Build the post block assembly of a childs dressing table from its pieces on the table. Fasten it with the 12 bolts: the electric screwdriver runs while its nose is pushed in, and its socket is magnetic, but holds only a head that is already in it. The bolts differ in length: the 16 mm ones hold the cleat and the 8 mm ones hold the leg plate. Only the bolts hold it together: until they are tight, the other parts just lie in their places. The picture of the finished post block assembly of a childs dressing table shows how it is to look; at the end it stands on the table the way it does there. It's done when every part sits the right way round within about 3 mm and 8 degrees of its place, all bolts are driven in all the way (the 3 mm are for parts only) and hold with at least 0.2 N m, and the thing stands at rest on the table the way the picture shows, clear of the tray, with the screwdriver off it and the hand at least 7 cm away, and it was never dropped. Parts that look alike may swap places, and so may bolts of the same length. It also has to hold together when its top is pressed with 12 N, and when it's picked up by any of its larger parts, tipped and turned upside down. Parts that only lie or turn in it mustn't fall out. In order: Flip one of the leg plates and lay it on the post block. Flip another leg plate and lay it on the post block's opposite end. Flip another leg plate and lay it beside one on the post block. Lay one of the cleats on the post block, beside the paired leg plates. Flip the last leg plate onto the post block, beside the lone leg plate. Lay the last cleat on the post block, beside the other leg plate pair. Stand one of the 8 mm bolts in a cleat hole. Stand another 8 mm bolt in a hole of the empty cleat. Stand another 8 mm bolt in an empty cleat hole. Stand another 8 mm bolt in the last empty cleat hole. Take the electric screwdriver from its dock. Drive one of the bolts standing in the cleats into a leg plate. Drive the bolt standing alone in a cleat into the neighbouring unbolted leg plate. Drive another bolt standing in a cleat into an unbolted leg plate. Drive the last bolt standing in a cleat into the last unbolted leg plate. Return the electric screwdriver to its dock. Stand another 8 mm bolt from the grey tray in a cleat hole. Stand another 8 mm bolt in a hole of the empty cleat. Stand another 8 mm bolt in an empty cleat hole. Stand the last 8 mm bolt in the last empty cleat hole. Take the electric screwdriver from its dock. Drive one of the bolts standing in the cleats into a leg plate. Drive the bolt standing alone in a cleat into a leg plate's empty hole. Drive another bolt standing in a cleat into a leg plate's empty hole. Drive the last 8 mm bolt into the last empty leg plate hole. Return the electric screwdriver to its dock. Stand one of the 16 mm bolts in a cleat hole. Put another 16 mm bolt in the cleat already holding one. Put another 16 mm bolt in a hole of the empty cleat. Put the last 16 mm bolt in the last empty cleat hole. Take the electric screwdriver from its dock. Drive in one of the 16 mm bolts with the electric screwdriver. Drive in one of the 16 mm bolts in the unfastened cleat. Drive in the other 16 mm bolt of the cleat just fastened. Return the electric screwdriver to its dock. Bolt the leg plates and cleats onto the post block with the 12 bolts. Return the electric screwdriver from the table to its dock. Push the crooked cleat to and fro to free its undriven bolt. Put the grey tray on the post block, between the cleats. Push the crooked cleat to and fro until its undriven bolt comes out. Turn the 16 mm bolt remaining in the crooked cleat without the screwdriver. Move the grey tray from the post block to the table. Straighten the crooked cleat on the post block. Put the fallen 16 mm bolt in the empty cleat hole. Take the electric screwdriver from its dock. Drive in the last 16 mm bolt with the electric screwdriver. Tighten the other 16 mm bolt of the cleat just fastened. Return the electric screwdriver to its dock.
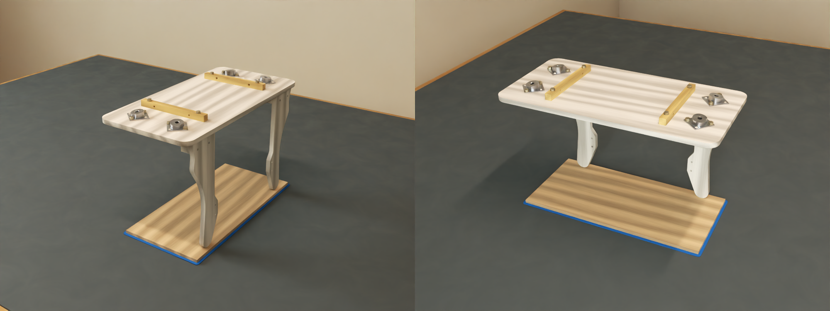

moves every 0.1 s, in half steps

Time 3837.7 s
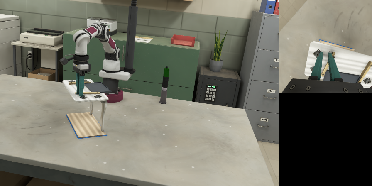C519 R442617576500600501444499583017

hold
hold
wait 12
R497500500500496500492
hold
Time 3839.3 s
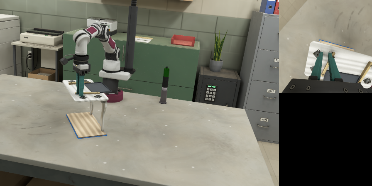C519 R442617576500600501444499583017

hold
hold
R500496500
R498488501
